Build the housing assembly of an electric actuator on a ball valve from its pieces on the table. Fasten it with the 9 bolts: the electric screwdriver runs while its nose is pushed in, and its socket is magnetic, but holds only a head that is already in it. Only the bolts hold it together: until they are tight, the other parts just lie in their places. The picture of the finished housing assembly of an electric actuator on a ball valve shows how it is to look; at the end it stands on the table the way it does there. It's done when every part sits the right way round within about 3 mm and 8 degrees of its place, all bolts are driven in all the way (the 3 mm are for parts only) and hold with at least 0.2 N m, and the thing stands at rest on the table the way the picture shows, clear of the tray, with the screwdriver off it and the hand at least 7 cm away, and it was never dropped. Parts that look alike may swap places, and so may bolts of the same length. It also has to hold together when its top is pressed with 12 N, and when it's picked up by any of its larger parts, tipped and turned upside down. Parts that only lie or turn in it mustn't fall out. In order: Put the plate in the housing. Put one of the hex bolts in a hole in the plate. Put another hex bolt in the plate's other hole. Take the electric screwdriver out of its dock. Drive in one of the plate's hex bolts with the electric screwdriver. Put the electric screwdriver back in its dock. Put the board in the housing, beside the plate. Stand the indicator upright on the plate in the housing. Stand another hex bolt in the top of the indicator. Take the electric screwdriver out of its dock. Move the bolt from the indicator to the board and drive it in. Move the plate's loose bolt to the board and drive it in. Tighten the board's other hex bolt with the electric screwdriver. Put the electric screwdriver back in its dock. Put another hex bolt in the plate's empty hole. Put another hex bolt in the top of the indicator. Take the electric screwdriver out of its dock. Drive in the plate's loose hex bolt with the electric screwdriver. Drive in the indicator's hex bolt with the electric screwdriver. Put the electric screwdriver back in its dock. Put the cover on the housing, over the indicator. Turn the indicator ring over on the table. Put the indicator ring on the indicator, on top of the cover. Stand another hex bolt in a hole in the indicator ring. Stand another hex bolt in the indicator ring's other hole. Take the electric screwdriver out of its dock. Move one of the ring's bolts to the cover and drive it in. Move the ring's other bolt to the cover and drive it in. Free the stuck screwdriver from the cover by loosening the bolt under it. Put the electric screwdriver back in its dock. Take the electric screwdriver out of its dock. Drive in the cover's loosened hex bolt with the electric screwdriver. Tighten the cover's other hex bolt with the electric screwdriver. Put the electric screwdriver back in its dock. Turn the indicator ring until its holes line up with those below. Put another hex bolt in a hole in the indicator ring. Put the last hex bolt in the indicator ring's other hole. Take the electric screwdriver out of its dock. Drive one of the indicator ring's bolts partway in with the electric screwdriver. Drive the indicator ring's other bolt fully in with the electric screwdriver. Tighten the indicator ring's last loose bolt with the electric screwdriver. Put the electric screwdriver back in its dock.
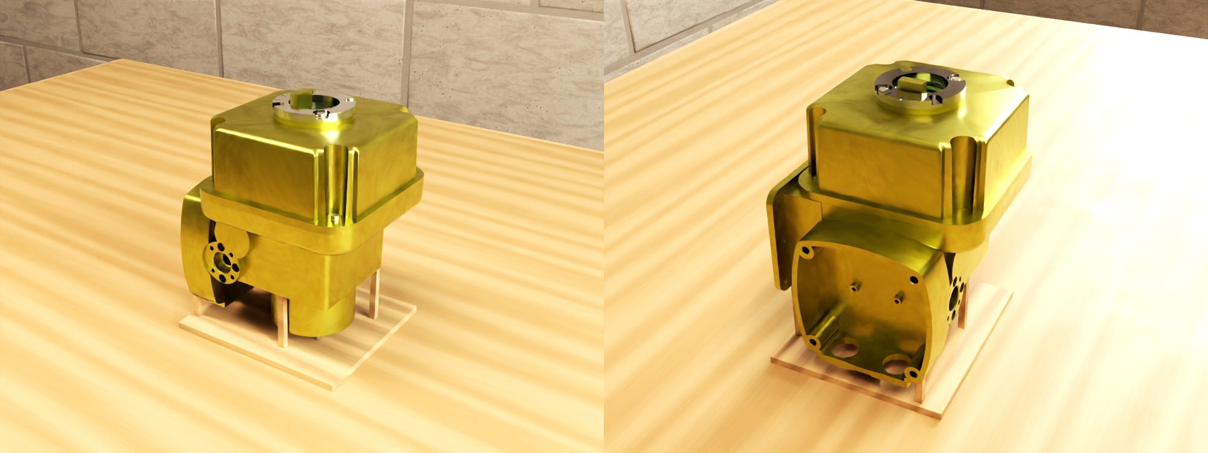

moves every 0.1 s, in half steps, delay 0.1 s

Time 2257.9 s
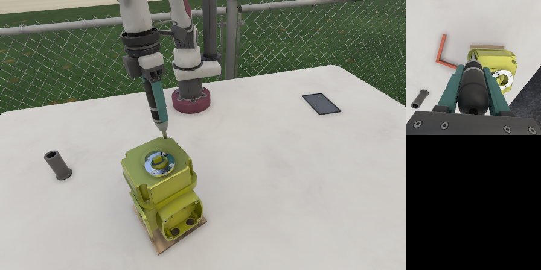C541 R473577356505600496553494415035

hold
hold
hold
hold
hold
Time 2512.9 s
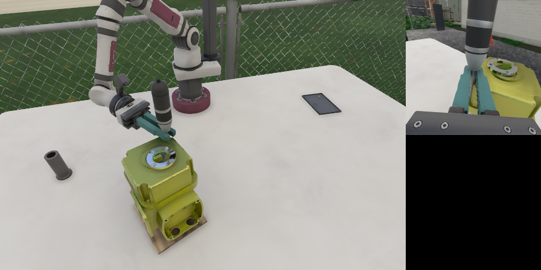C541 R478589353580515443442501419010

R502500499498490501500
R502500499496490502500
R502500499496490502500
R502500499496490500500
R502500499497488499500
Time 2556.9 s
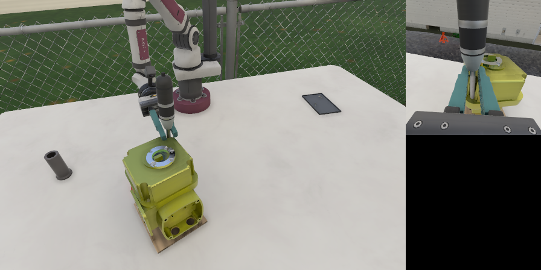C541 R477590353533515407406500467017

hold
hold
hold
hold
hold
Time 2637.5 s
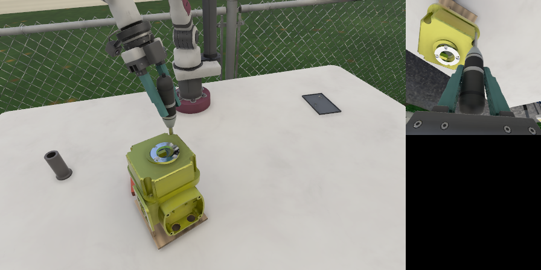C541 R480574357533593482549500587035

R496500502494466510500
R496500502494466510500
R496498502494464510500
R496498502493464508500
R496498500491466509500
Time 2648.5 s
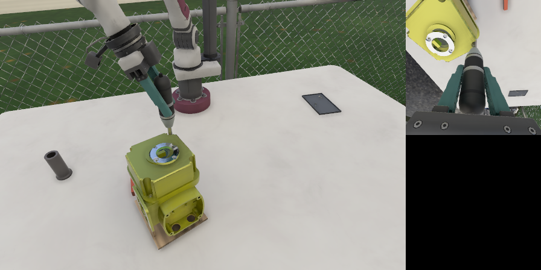C541 R479573358538592499507498600035

R496500497496500502500
R496500497497500499500
hold
R497500499498500501500
R497500499
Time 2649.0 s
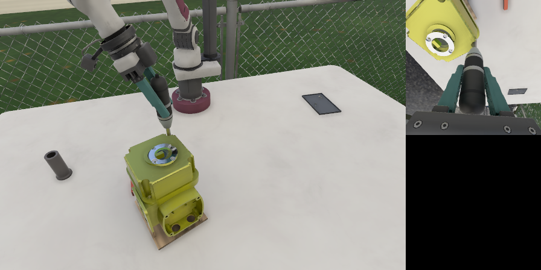C541 R478573358540592500507497600035

R496500497499500498500
R496500497499500498500
R496500497499500498500
R497500499499500498500
hold
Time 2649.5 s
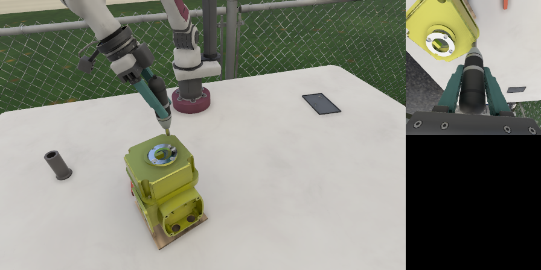C541 R477573357542591501507496600035

R497500499502500499500
R497500499
R496500500501502497500
R496500500
R495500498502500499500
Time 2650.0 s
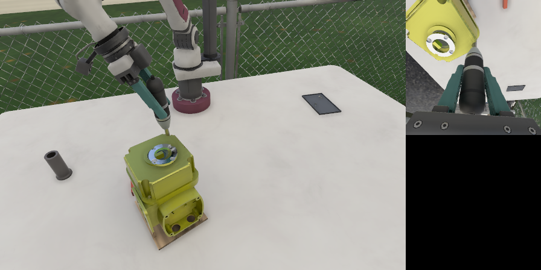C541 R476573357544590502507495600035

R495500498502500499500
hold
hold
hold
R498500501
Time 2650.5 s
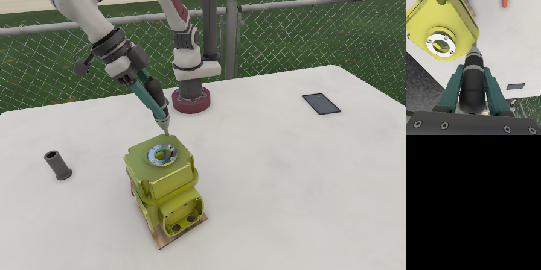C541 R476573357545589503507494600035

hold
R497500499500500500500
hold
hold
hold
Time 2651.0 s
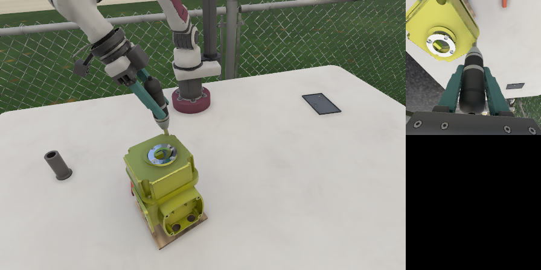C541 R476573357545589503507493600035

hold
hold
hold
hold
hold
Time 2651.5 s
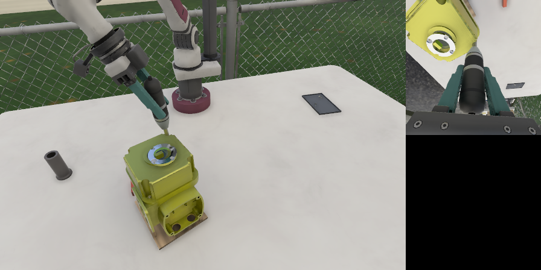C541 R476573357545589503507493600035

hold
hold
R498502501499500503490
R498502501499500503490
R497502499501500502490
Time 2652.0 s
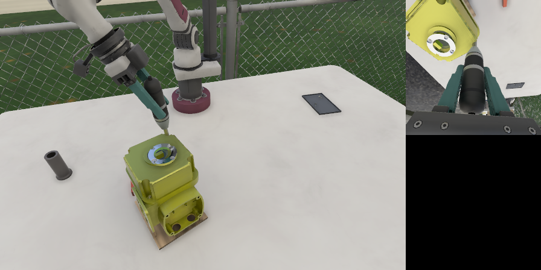C541 R476573357545589503507494600035

hold
hold
hold
hold
hold
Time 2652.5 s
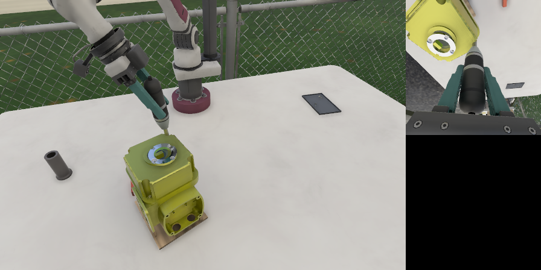C541 R476573357545589503506493600035

hold
R497502499499500503490
R498502501499500503490
R497502499499500503490
R497502499499500503490
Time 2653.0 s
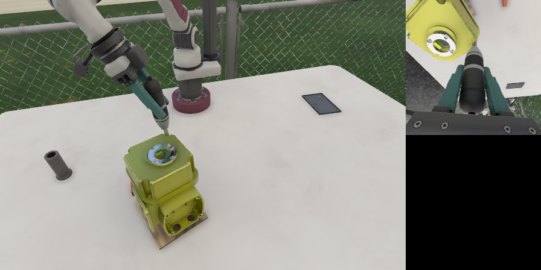C541 R476573357546589503506493600035

hold
hold
hold
hold
hold
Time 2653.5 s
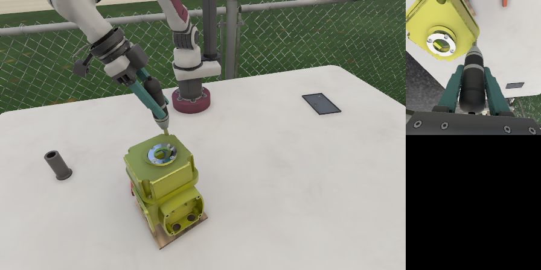C541 R476573357545589503506493600035

hold
hold
hold
hold
hold
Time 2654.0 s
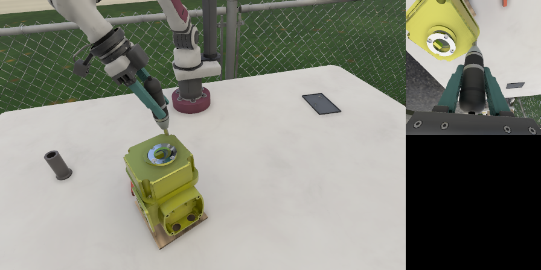C541 R476573357546589503506493600035

hold
hold
hold
hold
hold
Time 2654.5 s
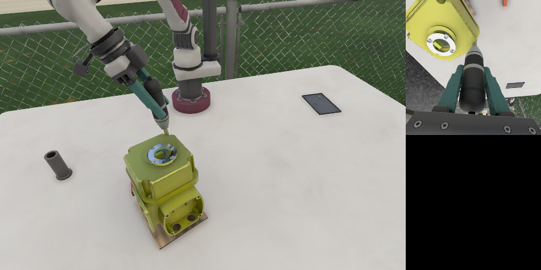C541 R476573357546589503507494600035

hold
hold
R497502499
hold
hold
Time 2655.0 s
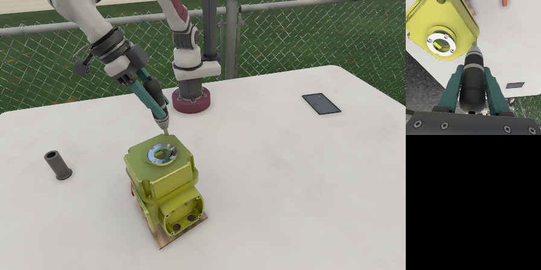C541 R476573357545589503507493600035

hold
hold
hold
hold
hold
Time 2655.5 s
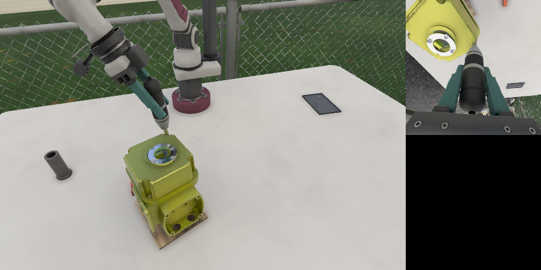C541 R476573357546589503507493600035

hold
R497502499501500502500
R497502499502508504500
R498504496502522504500
R497502495502530504500
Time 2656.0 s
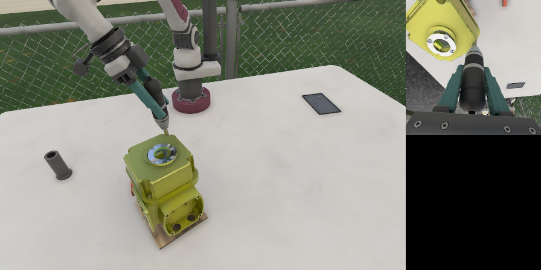C541 R476573357545589501511493599035

R497504495503534505500
R495502496503536505500
R495502496503536505500
R494504497504536503500
R495504496504536503500
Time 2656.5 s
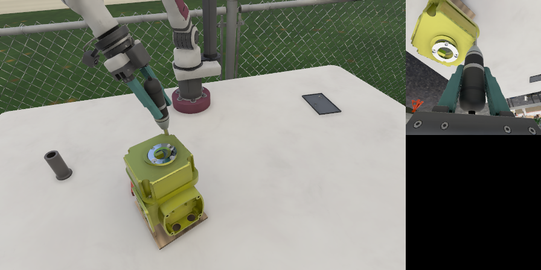C541 R476573356542590489541492591035

R495504496505536504500
R495502496505536504500
R495502496505536504500
R494504497505536504500
R494504497505528502500
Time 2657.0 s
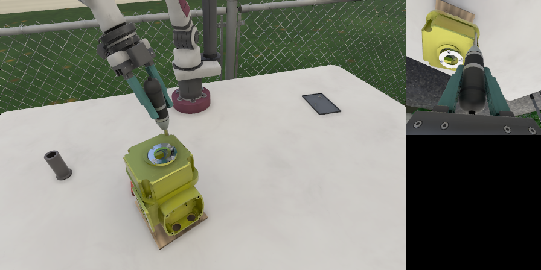C541 R475573355535591479568491573035

R496504497504516503500
hold
hold
hold
R497506499
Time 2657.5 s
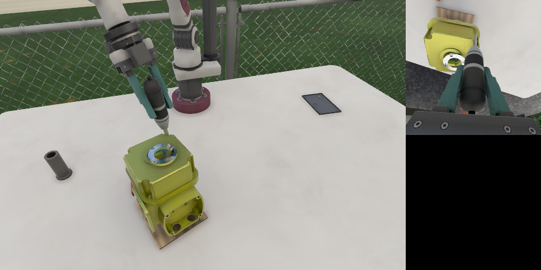C541 R475573355532592476575491566035

hold
R497504499
hold
hold
hold
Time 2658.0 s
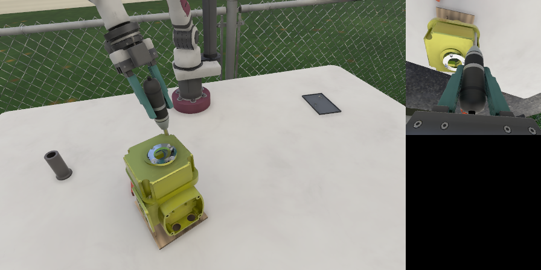C541 R475573355532592476575490566035

hold
R496504497503506501500
R496504497504518503500
R495504496504530503500
R495504496505536504500
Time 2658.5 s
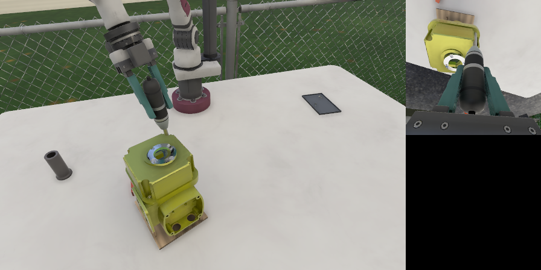C541 R475573355530592474580490559035

R494504497505538504500
R494504497505536502500
R494504497505536502500
R494506497504536503500
R495506498505538502500
